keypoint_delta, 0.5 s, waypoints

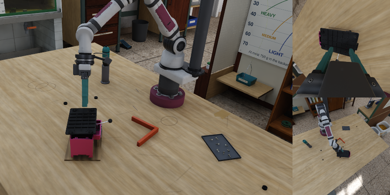R -172 550 909, 6 93 -36, -12 36 92, 54. Camera 699, 5 49 87, 100 -9 0

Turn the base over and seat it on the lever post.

R492506412488543583487489593
